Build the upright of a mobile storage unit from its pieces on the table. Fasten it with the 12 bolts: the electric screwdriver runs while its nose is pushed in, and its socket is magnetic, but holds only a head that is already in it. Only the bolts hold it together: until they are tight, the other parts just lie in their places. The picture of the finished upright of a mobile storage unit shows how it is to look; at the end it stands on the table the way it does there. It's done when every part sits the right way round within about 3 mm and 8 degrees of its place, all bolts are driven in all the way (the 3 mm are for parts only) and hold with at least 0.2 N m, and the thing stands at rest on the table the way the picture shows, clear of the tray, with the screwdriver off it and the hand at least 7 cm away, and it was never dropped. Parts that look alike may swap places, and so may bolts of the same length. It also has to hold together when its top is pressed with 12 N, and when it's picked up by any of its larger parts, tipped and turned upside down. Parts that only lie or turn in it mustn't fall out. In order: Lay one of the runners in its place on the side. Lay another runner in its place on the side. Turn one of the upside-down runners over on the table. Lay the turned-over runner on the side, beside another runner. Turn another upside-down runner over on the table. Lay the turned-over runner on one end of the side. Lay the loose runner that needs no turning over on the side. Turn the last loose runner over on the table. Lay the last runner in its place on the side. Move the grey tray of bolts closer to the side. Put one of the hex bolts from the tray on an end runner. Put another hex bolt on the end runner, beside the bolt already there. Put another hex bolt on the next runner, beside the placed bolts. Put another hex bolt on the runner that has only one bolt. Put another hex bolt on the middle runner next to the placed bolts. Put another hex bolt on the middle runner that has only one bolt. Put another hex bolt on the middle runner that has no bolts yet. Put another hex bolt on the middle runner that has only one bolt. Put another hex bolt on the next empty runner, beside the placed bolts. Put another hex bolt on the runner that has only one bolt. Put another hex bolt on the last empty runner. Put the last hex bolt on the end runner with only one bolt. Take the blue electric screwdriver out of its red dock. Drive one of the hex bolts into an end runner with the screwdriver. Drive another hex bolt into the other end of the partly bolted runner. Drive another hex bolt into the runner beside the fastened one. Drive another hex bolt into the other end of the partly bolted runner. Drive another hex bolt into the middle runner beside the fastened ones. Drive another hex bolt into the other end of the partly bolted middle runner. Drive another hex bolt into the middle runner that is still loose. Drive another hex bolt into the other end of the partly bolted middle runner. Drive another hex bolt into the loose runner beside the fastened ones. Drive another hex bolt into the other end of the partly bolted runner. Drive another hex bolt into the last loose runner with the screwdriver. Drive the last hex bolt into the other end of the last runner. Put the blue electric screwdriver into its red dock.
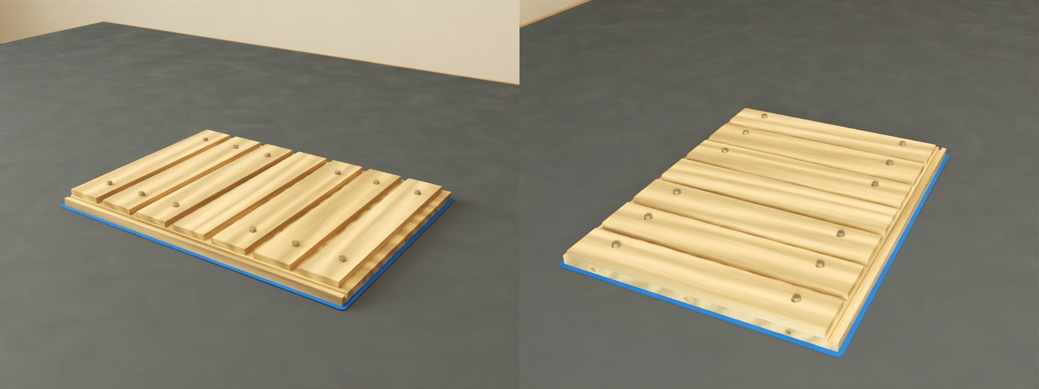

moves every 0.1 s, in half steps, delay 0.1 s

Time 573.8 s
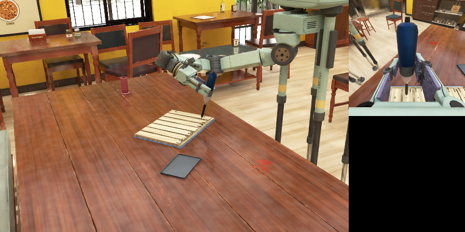C523 R531629623576545453447499415037e547628712

R493504504
R493504504
R495504503
R497504503
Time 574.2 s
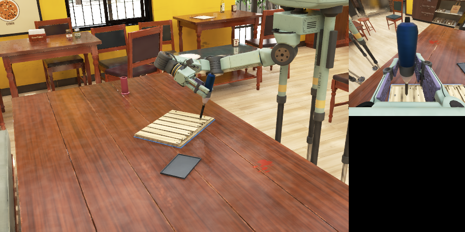C523 R530630624576545453447499415037e547628711

hold
R500502500
R500502498
R498500498
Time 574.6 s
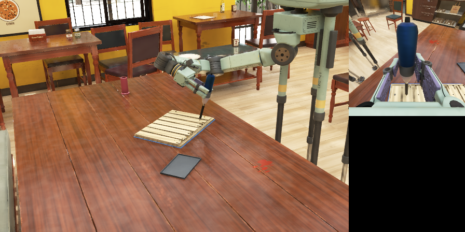C523 R530630624576545453447499415037e547628711

R498500498
R500500502
R503498503
R502498502
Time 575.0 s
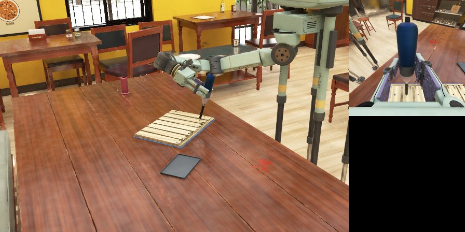C523 R530630624576545453447499415037e547629712

R499498496
R502498498
R504498501
R502498502
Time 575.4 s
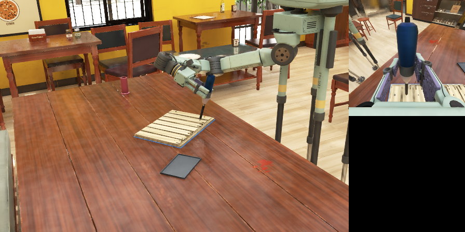C523 R530630623576545453447499415037e547629712

R502500498
R500500498500500498500
R498500502497500495500
R490498509493500489500
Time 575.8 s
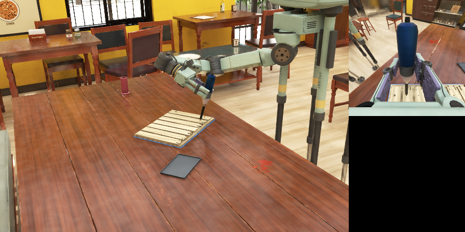C523 R530631623576544452447499415037e547629711

R482498512491500486500
R478498513490500484500
R478500513490500484500
R478500513490500484500
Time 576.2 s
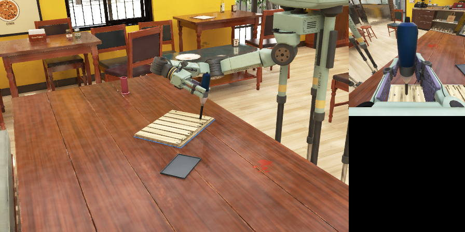C523 R525631626580532450447499415037e547632709

R480500513490500484500
R484502510493500487500
R487502507496500491500
R495500505
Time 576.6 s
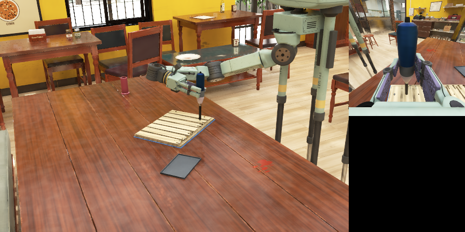C523 R522631628583521448447499415037e547634707

hold
R500500500500500500500
hold
Re502516489
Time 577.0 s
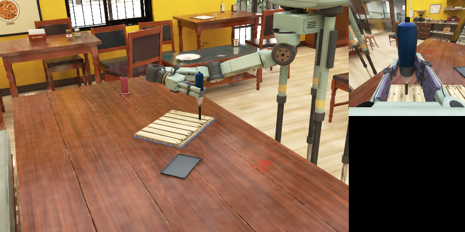C523 R521631629583520448447499415037e547634706

hold
R502502500
R500504500e499490506
R500506500
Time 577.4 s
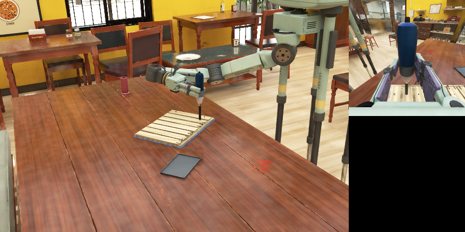C523 R521631629583520448447499415037e547635706

R500508500e498488509
hold
R500506500e497488507
hold
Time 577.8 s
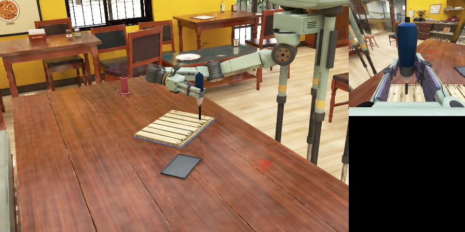C523 R521632629583520448447499415037e547633707

R500506500e499490506
hold
R502508500
hold
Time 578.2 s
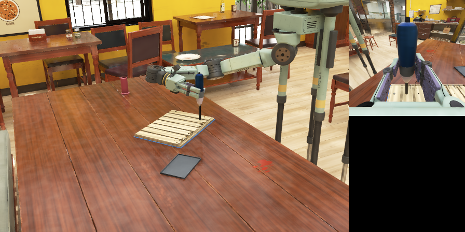C523 R521632629583520448447499415037e547632708

R500506500
hold
R500506500
hold
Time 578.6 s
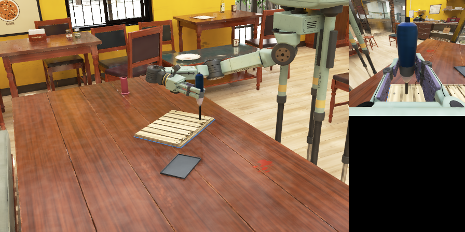C523 R521632629583520448447499415037e547632708

hold
hold
R500506500
hold
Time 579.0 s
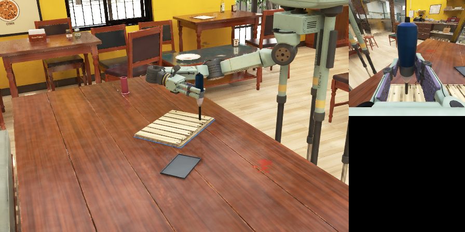C523 R521632629583520448447499415037e547632708

hold
R500508500
hold
hold
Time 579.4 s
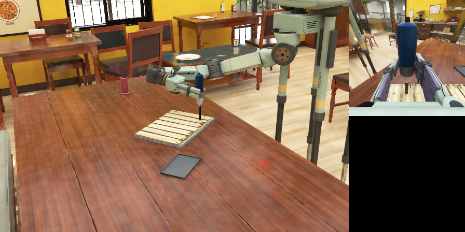C523 R521633629583520448447498415037e547632708

hold
hold
hold
R500508498
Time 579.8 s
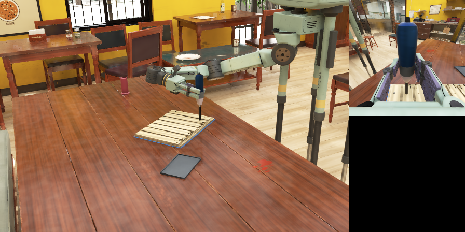C523 R521633629583520448447498415037e547632708

hold
hold
hold
R500506500
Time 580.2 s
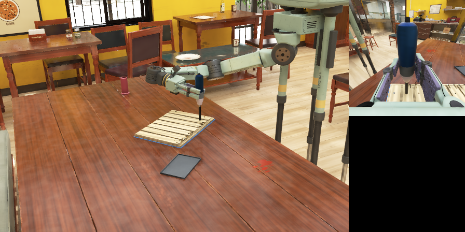C523 R521633629583520448447499415037e547632708

hold
R500508502
hold
hold
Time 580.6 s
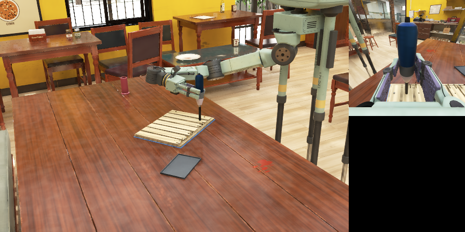C523 R521633629583520448447498415037e547632708

hold
hold
hold
hold
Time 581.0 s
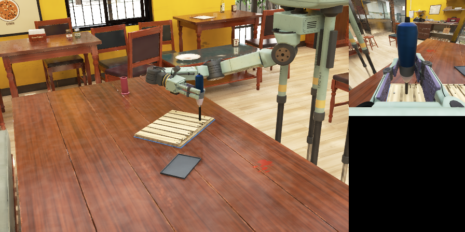C523 R521633629583520448447498415037e547632708

hold
hold
hold
hold
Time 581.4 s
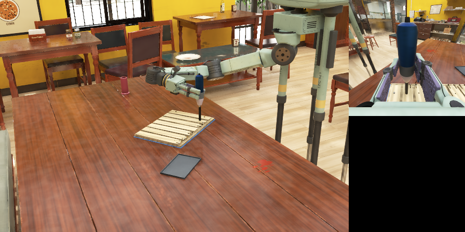C523 R521633629583520448447498415037e547632708

hold
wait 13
R502502500
R502496500
R502486500
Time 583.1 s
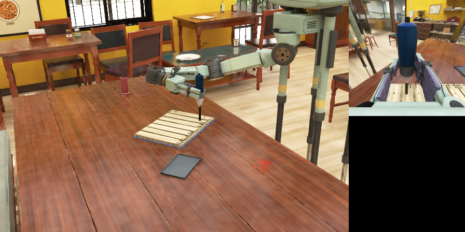C523 R522633629583520448447498415037e547632708

R505478497505500503500
R518468490509500510500
R532470480513500522500
R548484469520500532500
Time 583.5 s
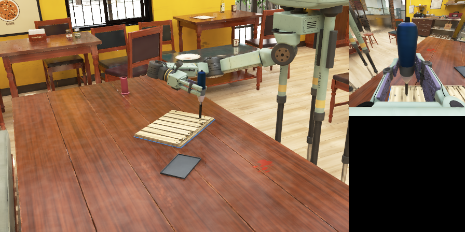C523 R526628626581531450447499415037e547628711

R561498462523500540500
R570510455527500545500e497448521
R571520453530500549500
R568528456530500549500
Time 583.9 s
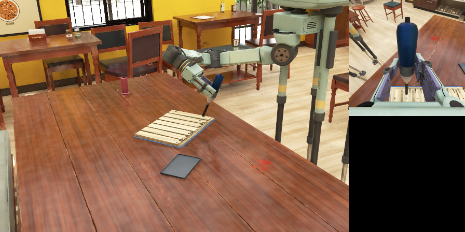C523 R540630617564566460448499415037e546617715

R564532459530500551500
R561540462532500550500
R558548464532500550500
R550552468530500549500
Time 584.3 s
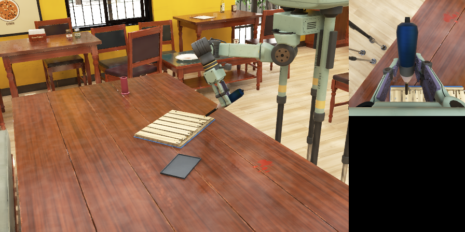C523 R554639608533592480448500415037e543601708

R545556471527500547500
R534562478526500543500
R523562484523500538500
R513554493517498529500
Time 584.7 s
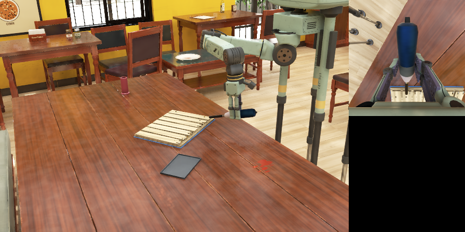C523 R562653603500600500448500415037e541588691

R508540498510498518500
R504524499504500509500
R502512500
R500502500500500502500
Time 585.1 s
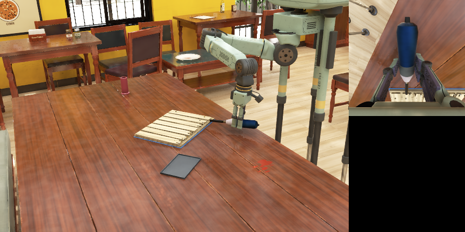C523 R563660603491599505448499414037e540587685

hold
hold
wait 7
Re503482497
Re511454493
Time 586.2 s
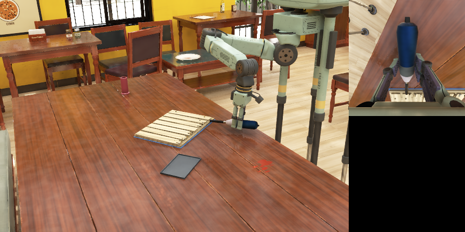C523 R563660603490599505448499414037e540587684

Re519434492
Re522432489
Re524434488
Re526436486
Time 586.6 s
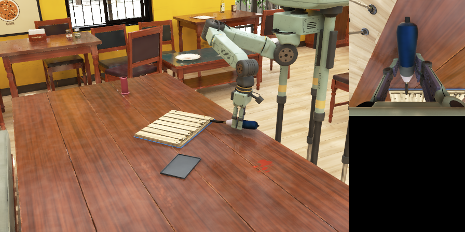C523 R563660603490599505448499414037e544575683

Re522452489
hold
hold
hold
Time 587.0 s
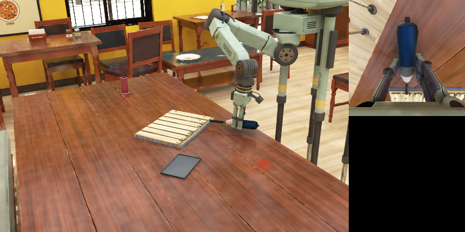C523 R563660603490599505448499414037e548565681

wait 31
R498498500
R493500497e494512501
R487502497e488524503
R483504496e488528503
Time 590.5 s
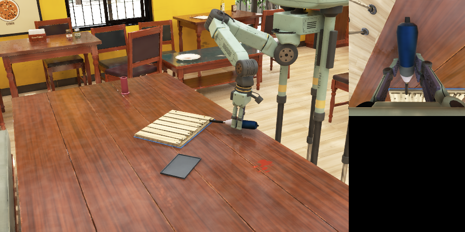C523 R562661602490599505448499414037e546568681

R483504498e489526505
R485502499e492526508
R488500503e492524510
R491500506e492522512
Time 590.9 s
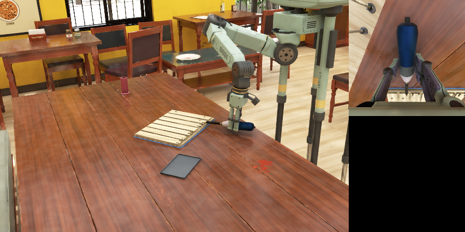C523 R558662602490599505448499414037e544572682

R491498506e492520510
R495498503e494522508
R495498503
hold
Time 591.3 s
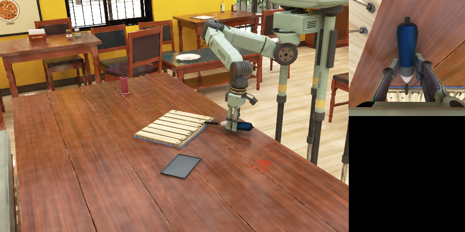C523 R557662603491599505448499414037e543578685

hold
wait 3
R496498501
R496500501
hold
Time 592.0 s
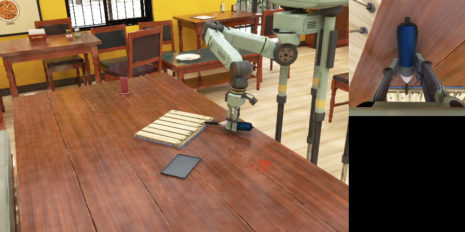C523 R557662603491599505448499414037e543578685

R497500505
R497500505
R496500501
R496500501
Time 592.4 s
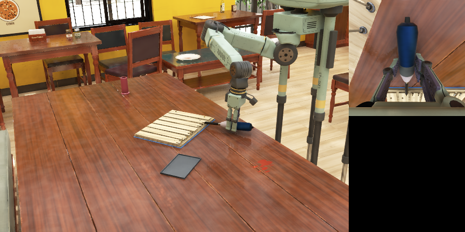C523 R557662603490599505449499414037e542578685

R498500502
hold
hold
R497500503
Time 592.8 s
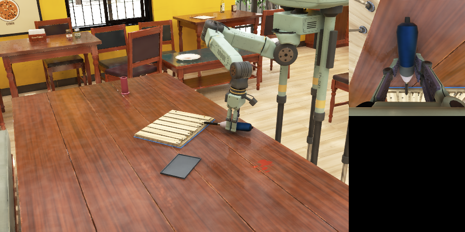C523 R556663603490599505449499414037e543578685

R495500503
R493500506
R493502506
R493502506
hold
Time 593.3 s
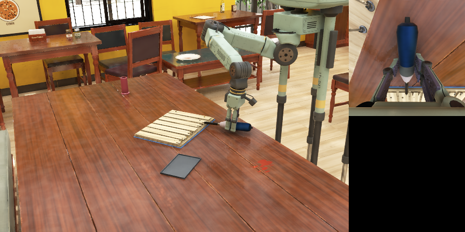C523 R556663603490599505448499414037e543578685

hold
hold
hold
hold
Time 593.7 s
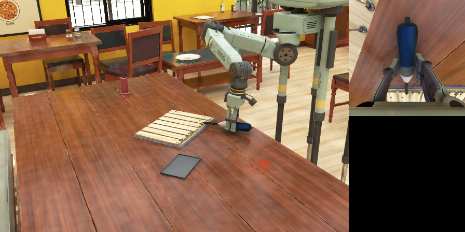C523 R556663603490599505449499414037e543578685

hold
hold
hold
hold
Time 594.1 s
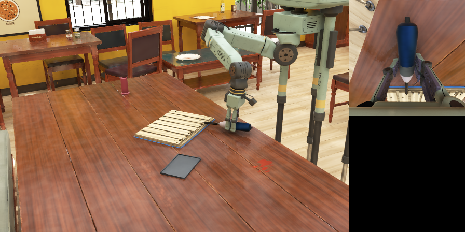C523 R556663603490599505448499414037e543578685

R497500503
R500496500
R502484498497502495500
R499470494494506491500
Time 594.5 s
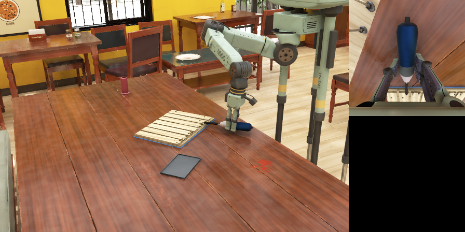C523 R556661603491600504448499415037e543578686

R487448495488510482500
R472432496482516475500
R450432505479522470500
R431440514474524469500
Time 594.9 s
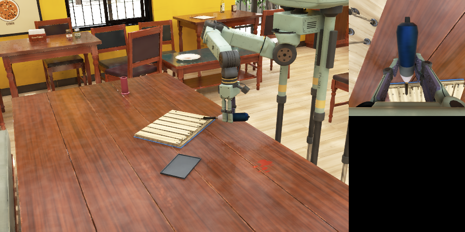C523 R550649603509599492438499422037e543580698

R421450522473526471500
R414456528473528473500
R412458536471528474500
R415462542470526476500
